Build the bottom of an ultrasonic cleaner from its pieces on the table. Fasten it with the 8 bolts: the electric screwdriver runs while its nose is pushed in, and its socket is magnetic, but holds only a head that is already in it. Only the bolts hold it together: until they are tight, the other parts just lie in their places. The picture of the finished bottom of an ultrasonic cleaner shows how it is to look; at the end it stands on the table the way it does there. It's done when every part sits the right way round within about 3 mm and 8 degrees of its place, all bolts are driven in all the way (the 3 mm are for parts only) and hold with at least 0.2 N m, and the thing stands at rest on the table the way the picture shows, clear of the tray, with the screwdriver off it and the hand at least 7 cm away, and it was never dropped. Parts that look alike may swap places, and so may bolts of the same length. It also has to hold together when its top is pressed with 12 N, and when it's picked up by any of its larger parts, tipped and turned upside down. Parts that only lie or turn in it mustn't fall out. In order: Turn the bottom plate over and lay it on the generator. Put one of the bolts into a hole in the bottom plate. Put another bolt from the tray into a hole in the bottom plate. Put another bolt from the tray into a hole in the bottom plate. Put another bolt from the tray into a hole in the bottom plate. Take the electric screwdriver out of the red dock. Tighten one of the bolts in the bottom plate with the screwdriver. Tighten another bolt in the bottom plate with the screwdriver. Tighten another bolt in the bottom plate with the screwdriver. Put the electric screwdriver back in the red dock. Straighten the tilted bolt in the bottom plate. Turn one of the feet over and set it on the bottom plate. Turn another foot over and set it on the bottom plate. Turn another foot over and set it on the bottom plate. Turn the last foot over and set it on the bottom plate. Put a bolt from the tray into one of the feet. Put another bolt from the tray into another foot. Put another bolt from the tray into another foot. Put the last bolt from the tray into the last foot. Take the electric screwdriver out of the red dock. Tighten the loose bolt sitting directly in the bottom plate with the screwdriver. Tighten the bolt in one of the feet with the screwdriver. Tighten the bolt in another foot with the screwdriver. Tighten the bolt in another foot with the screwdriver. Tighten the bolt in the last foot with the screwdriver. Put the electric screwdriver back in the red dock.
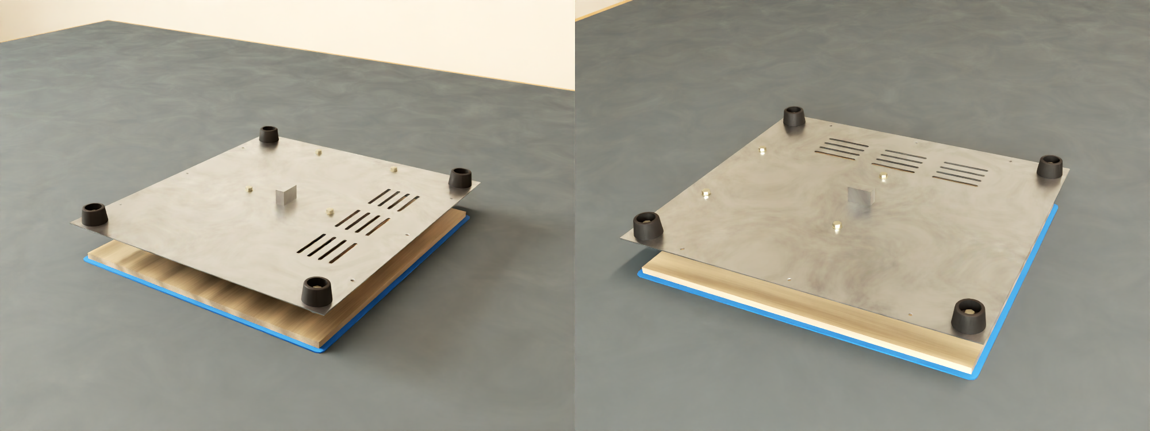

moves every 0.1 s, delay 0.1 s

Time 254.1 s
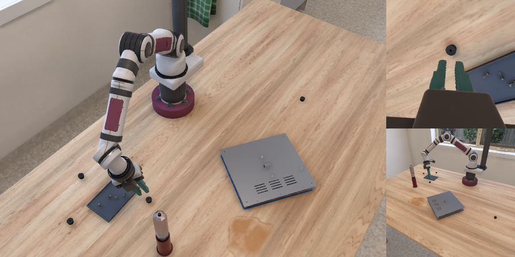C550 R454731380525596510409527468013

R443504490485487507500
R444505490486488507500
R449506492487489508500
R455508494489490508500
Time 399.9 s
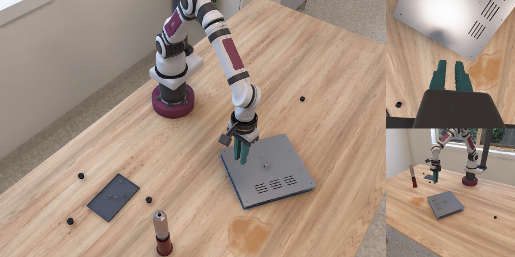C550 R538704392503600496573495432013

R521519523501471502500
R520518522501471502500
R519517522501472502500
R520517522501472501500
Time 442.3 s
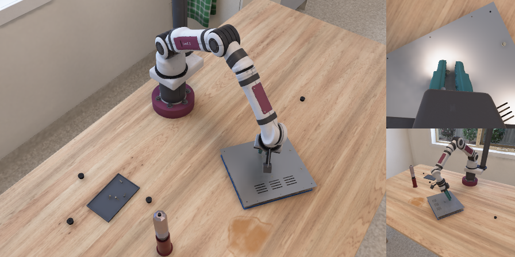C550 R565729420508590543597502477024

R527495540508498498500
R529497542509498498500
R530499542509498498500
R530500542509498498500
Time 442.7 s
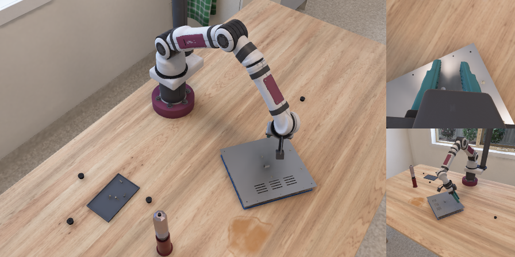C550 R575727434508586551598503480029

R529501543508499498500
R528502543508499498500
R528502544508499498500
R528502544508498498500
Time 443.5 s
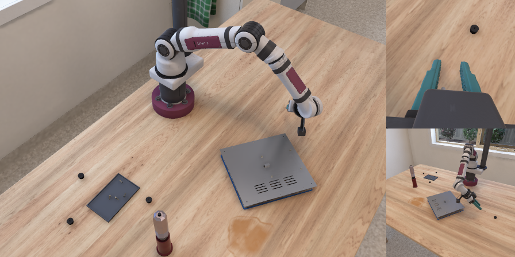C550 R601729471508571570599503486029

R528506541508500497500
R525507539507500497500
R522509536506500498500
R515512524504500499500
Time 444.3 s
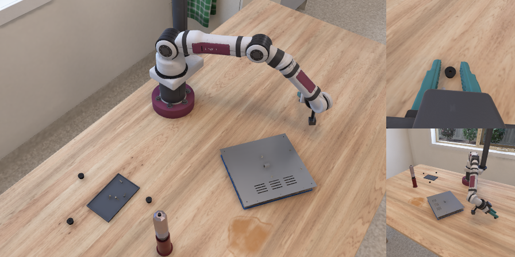C550 R615737492508562578599502488029

hold
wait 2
R500501500
hold
R500503500
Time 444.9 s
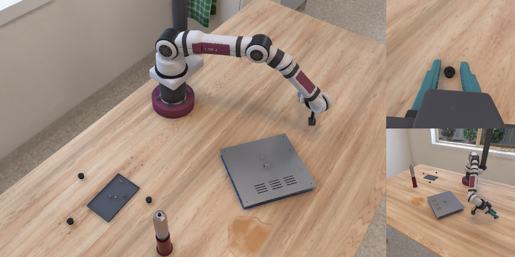C550 R615737492509562578599501488029

R500507500
R501509500
R501509500
R500508501
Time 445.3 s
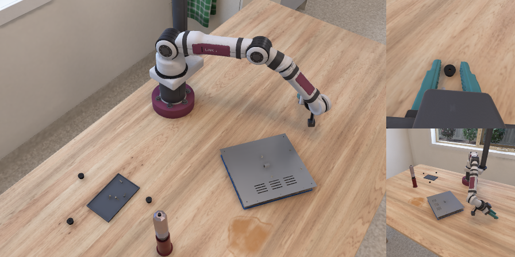C550 R615739492509562578599501488029

R500507501
R500505500
hold
hold
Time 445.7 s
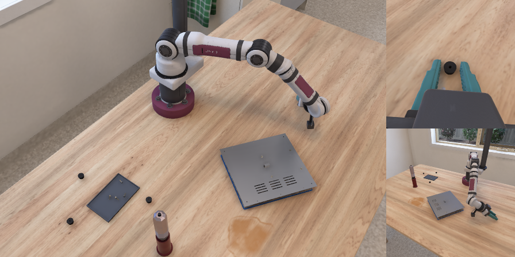C550 R615742492509562578599501488029

R500500500500500500471
hold
hold
hold
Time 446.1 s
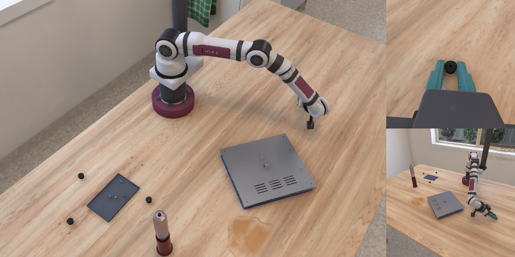C550 R615742492509562578599501488019

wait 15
R499496501499500500500
R499488501497499500500
R498487501492497501500
R498493501484495503500
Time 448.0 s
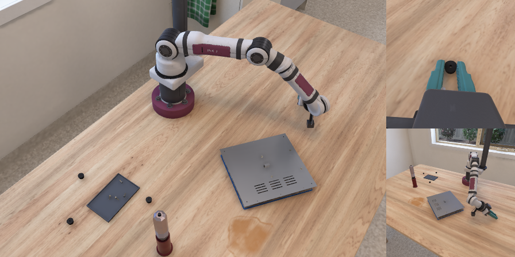C550 R615739492508564576599501489018

R498499501478493503500
R499502499474493502500
R499502498473493502500
R500502498472493501500
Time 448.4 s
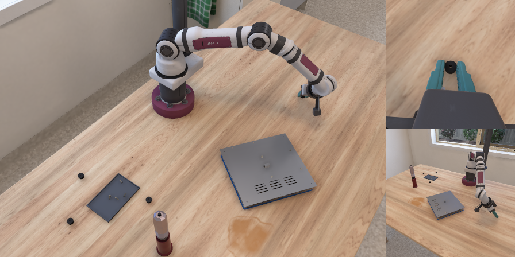C550 R614738493501582557600502496018

R501501498472493500500
R500500498472493500500
R500499498472494499500
R500499498472494498500
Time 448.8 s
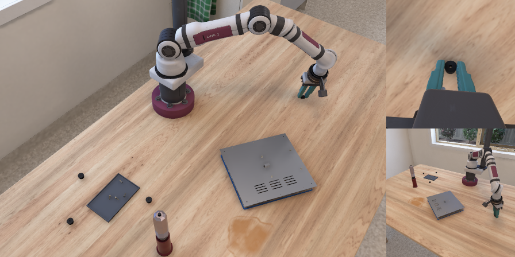C550 R614738493495598522600504505018

R500499498472494498500
R500498498472494498500
R501497498472494497500
R501497499473493496500
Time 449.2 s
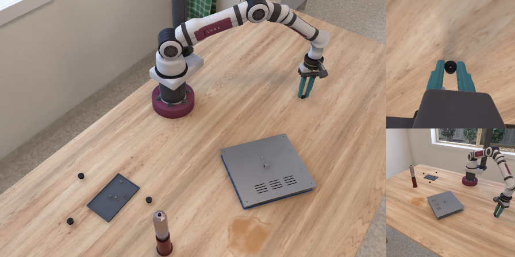C550 R614737493498598483599504512018

R502501500477494495500
R503508501483496496500
R502512501490497497500
R501512500
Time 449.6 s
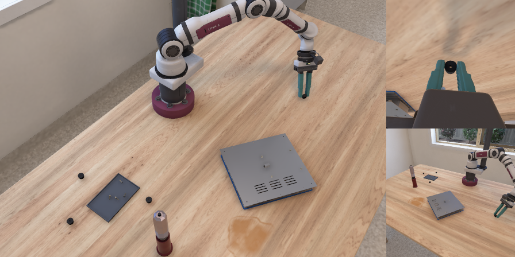C550 R615738494506587451598504519018

R500509499499500500514
R500504500500501500511
hold
hold
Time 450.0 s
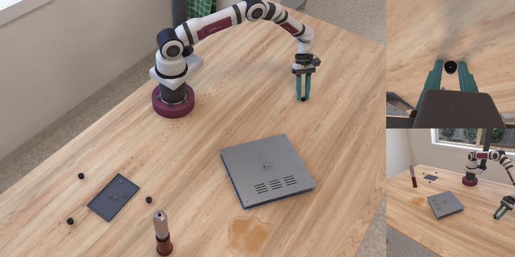C550 R615741494507586449598503519029

hold
hold
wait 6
R500500500501500500500
R500500499505499501500
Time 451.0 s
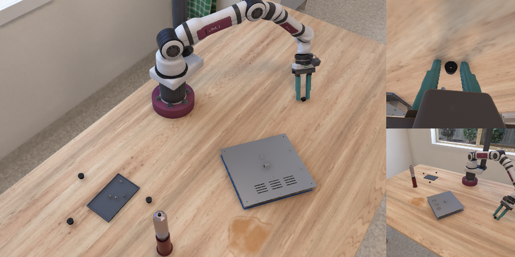C550 R615741494507586449598503519029

R500499499509499502500
R500498499514499504500
R500499499519500505500
R500499499523500506500
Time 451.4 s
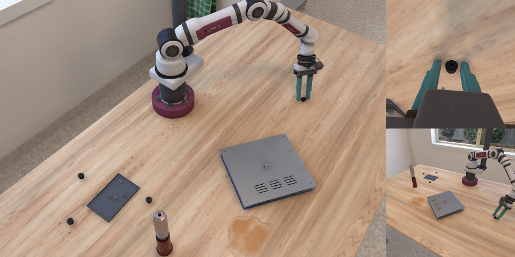C550 R615741494504593463598504521029

R500500499525499506500
R501500499525499506500
R501500499525499505500
R501501499525499506500
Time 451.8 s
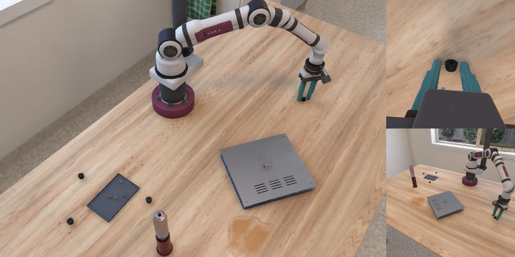C550 R616741492497600496597504523029

R501502499525499506500
R501502499523499505500
R501502499520500504500
R501502500515500503500
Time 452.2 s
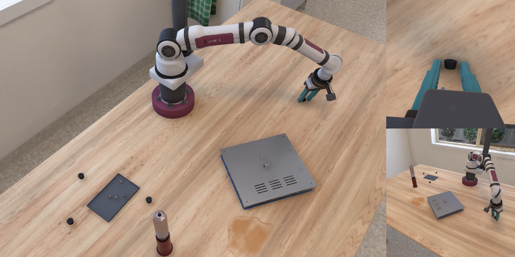C550 R617742491489594532597503526029

R501501500510500502471
hold
hold
hold
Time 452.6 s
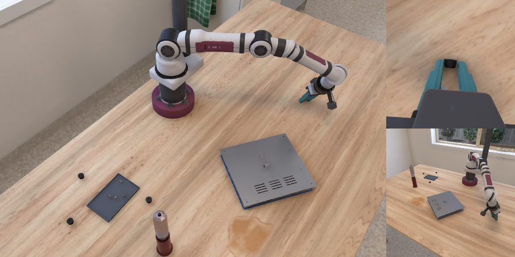C550 R617742491487591540597502526019

R500500500500500500500
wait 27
R499497499
R499491498498500501500
R496486493493501501500
R491488485485501502500
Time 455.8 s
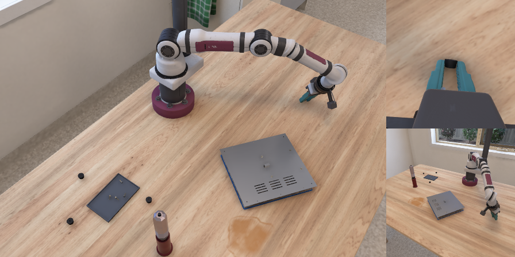C550 R617740490487591539597503526018

R487491478479502502500
R485493474475502502500
R484493471473502501500
R482493469472501501500
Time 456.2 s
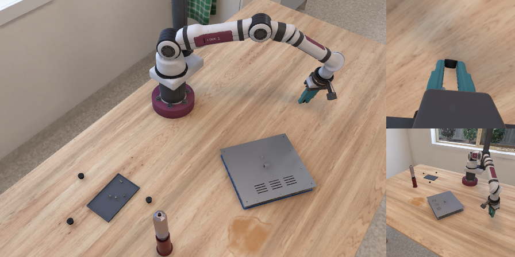C550 R612736483486598516597511521018

R482493468471502500500
R482494468471502500500
R482494468472501499500
R482494468472501498500
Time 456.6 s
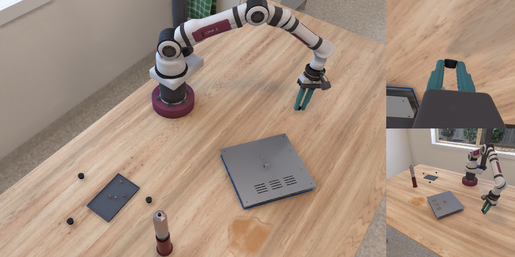C550 R605733471486597478598517513018

R482494468472501497500
R482494469471501497500
R481494470471501497500
R481494470472501496500
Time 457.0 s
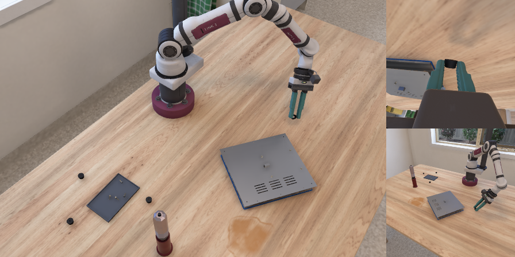C550 R597731459489582444598517504018

R482493470472500495500
R484493472472499494500
R486494475473498493500
R488497478476498493500
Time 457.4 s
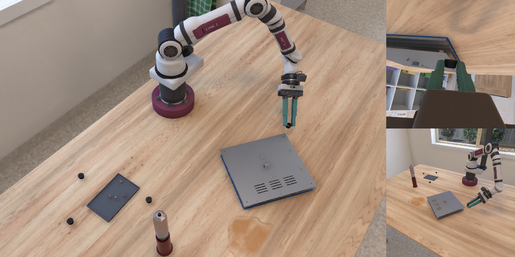C550 R589729448493555417599511499018

R491502484481497494500
R495509491488498496500
R497512496
hold
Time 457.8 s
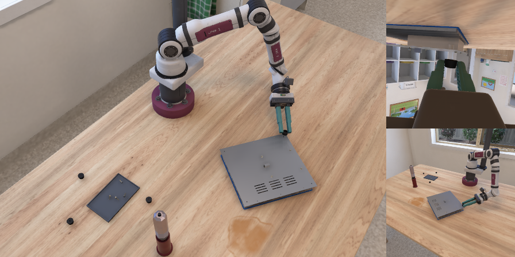C550 R585730441499532405600502500018

hold
hold
hold
hold
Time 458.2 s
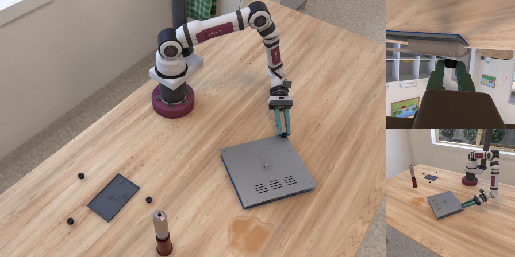C550 R585732441499531405600502500018

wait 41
R500501500
R500501499499500503500
R500501499499500505500
R500502499
hold
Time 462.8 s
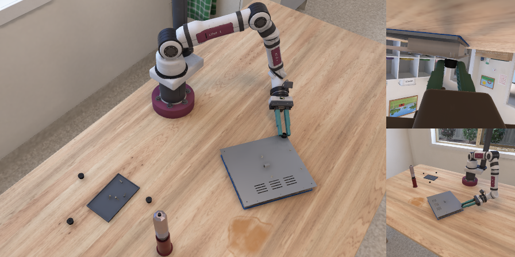C550 R585732441498530405600506500018

hold
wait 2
R500501500
hold
hold
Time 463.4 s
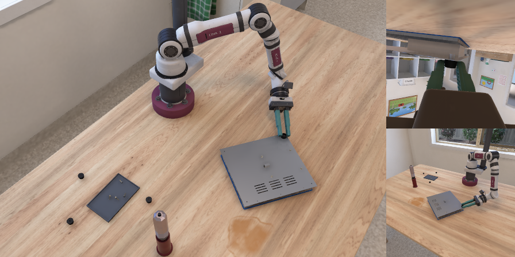C550 R585733441498530405600507500018

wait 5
R500500500500500500515
R500500500500500500511
hold
hold
hold
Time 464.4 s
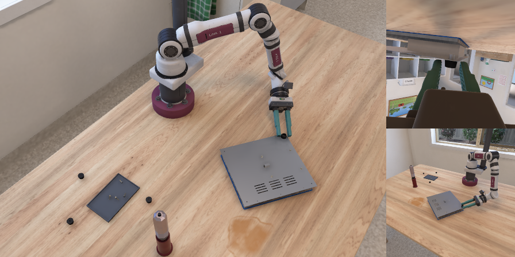C550 R585733441498530405600506500029

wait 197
R499496499499501499500
R497489497498502498500
R492483493496506494500
R485481488493511488500
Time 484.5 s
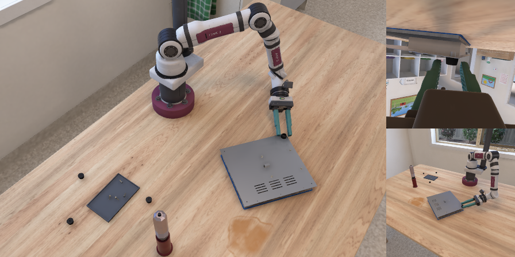C550 R584731440497529404600505499029

R479482485490515483500
R476485484489517482500
R475487485488517481500
R474488486487517481500
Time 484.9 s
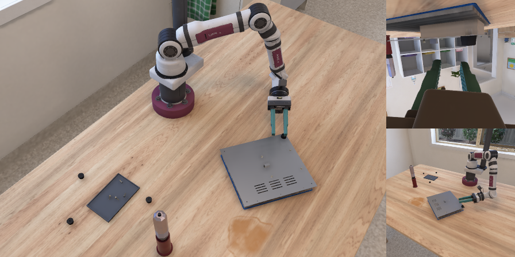C550 R577724434484519403597483481029

R473489488486517481500
R472489488485517481500
R471489488485516481500
R470490487485516481500
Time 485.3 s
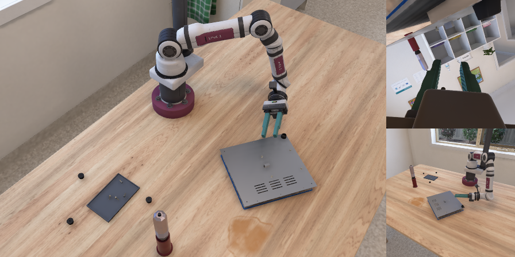C550 R566719429465508407581453465029

R469491487485516481500
R468492487485517481500
R468493488485517482500
R468495488484516483500
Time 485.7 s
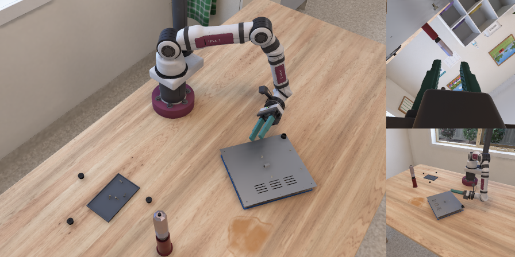C550 R553715423446501416556426463029

R468496487484516483500
R468496486484517483500
R468497486483517483500
R469498486483517484500
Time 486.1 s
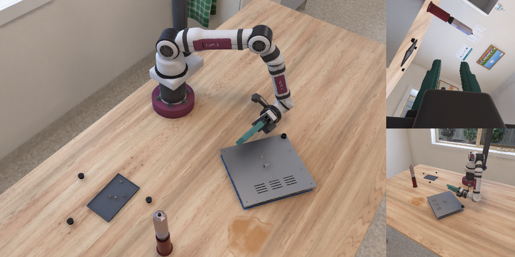C550 R539713418427499431528408472029

R469499486483517485500
R469499486483517485500
R469500487482516486500
R470501487482516486500
